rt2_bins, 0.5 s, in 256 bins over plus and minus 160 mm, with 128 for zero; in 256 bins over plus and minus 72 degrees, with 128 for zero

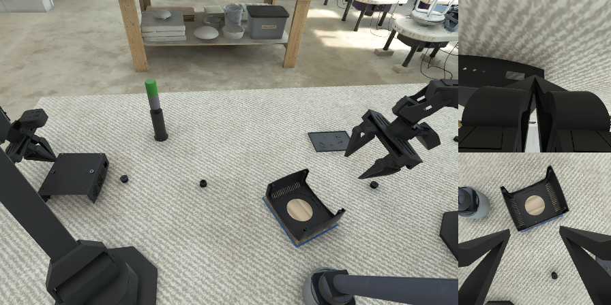R 216 -103 192, -1 38 -93, 100 1 0, 66. L 436 674 47, 2 -50 -87, 100 4 -1, 0. Camera -121 261 625, 67 -13 -73, -14 -99 5

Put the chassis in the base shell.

0 128 128 128 128 128 128 0 133 101 134 128 128 105 255
